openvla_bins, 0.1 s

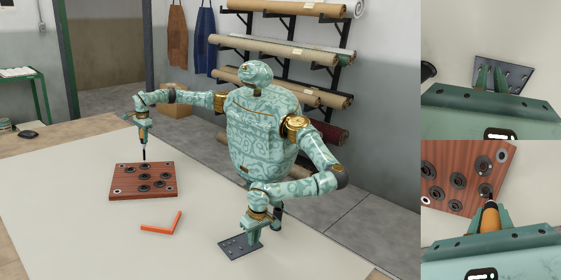R -345 -5 1631, -4 91 41, -66 -33 67, 31. L 162 377 1183, -4 91 42, -86 18 -47, 15. Base. Camera 863, 4 -91 -42

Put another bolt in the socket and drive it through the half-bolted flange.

129 129 128 128 128 128 1 128 128 128 128 128 128 34 128 128 128
